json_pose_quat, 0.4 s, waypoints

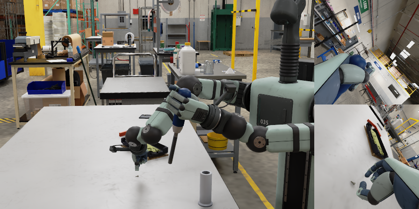R 488 -345 34, -7 -6 -100, -72 -69 9, 6, tips 14 26 90, 15 53 92, 6 37 62, -8 34 55. L 692 63 421, 39 -82 43, -87 -47 -11, 0, tips 30 -53 87, 16 -30 65, 5 -27 63, -7 -23 59. Base. Camera 1279 765 589, -61 -76 -22, -78 62 -1
{"right": {"position": [0.488, -0.345, 0.034], "rotation": [0.042, 0.919, -0.391, -0.019], "gripper": 0.006, "thumb": [0.014, 0.026, 0.090], "index": [0.015, 0.053, 0.092], "middle": [0.006, 0.037, 0.062], "ring": [-0.008, 0.034, 0.055]}, "left": {"position": [0.692, 0.063, 0.421], "rotation": [0.406, 0.432, -0.313, 0.742], "gripper": 0.000, "thumb": [0.030, -0.053, 0.087], "index": [0.016, -0.030, 0.065], "middle": [0.005, -0.027, 0.063], "ring": [-0.007, -0.023, 0.059]}, "base": [0.000, 0.000, 0.000]}

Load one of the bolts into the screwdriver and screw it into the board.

{"right": {"position": [0.491, -0.347, 0.030], "rotation": [0.042, 0.919, -0.391, -0.018], "index": [0.015, 0.052, 0.091]}, "left": {"position": [0.692, 0.063, 0.422], "rotation": [0.409, 0.438, -0.315, 0.736], "thumb": [0.027, -0.063, 0.081], "index": [0.017, -0.036, 0.043], "middle": [0.005, -0.036, 0.041], "ring": [-0.009, -0.036, 0.040]}}
